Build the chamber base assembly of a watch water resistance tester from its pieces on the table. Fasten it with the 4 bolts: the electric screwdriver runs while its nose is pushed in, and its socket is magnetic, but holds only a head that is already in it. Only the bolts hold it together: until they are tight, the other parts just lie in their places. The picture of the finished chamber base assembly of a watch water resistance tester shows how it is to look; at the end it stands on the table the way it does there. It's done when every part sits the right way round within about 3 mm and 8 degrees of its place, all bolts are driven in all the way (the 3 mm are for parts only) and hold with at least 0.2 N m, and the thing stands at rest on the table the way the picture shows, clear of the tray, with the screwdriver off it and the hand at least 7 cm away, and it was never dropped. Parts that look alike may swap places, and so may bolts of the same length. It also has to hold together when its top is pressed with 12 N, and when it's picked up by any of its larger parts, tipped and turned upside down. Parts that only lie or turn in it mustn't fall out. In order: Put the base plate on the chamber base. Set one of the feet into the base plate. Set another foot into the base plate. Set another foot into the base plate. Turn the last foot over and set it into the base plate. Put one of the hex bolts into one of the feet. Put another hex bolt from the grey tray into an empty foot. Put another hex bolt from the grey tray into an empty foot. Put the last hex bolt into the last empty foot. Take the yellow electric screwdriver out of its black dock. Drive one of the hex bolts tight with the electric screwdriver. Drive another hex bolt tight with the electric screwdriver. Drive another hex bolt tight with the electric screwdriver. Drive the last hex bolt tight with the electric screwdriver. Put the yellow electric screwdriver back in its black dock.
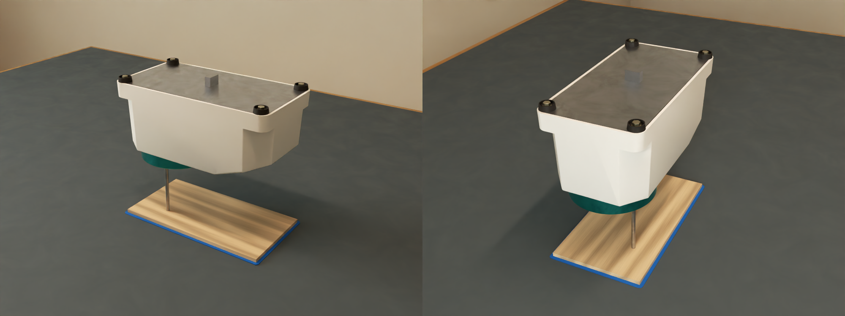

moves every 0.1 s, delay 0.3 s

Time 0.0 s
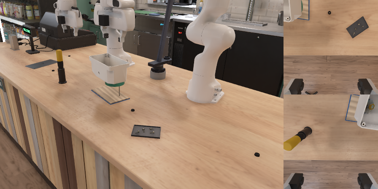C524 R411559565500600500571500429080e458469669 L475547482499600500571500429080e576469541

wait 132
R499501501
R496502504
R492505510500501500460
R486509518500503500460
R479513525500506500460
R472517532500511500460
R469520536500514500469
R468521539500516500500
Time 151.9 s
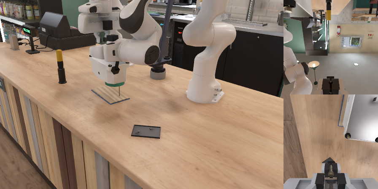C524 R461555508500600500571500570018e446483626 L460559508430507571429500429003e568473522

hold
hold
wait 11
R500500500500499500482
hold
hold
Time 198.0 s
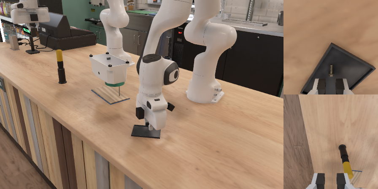C524 R349562601505600493571502570017e443470664 L511631460499600500540501408014e551485506

L501503500
hold
L500501500
hold
hold
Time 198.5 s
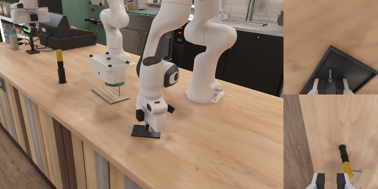C524 R349562601505600493571502570017e443470664 L512633460499600501540501408014e550487505

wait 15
L500500500500500500486
hold
hold
hold
hold
hold
hold
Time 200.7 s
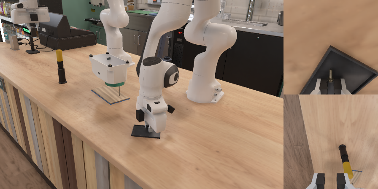C524 R349562601505600493571502570017e443470664 L512633460499600501540501408008e550487504

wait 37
R501500499 L500499500
R505502498 L500494500
R510503497501501500538 L500486500
R519506494502504501500 L499474501500501500500
R527509490504507502500 L499465503500503500500
R535512487505509503500 L497458507500510500500
R539514485505510502500 L496458513501517500500
R540515486503510501500 L494459519501521500500
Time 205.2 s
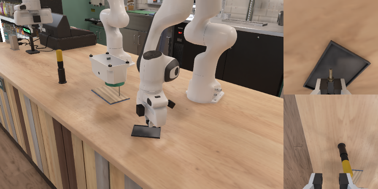C524 R356565598503600495575501566038e446470665 L511623461499600500538500408008e555481511

R538517487501509501500 L493463523503521502500
R534516488500507501500 L492468525507520505500
R529516489500505500500 L493473526511518508500
R524516490500504499500 L491475527513517511500
R521517492 L489477527515516513500
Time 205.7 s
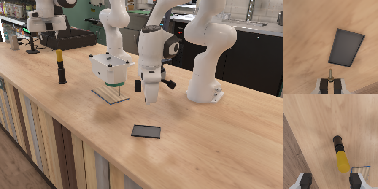C524 R376573591500600500586500552055e452469667 L509603471496600505504505400008e568471529

R515518495 L489479528516516514500
R510516496500500500500 L489480529516516516500
R505513498 L488480532516516519500
R501508499 L488481534517516521500
R500504501 L488481536517516523500
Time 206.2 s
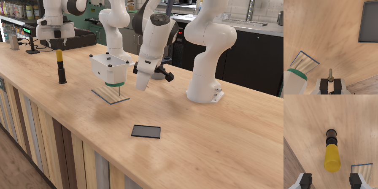C524 R386583587500600500588499548055e451469664 L503590487477590537466528410008e576469538

L488481536516515525500
R500500500 L486482537515513527500
L485483537515512527500
L486484537515511528500
L488485536514509528500
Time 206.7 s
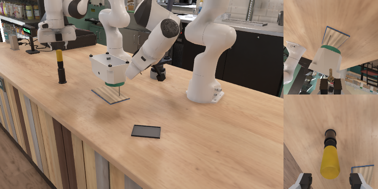C524 R386584587500600500588500548055e451469664 L498581504460565564434528430008e579469539

L490488533512507526500
L491492531510505522500
L492498527507503515500
L493503521504501509500
L495507512
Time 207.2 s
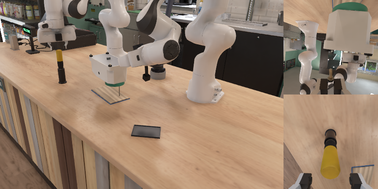C524 R386584587500600500588500548055e451469663 L491574524449526582415504447008e575470535

L497507504501500501500
L499505500
L500502500
hold
hold
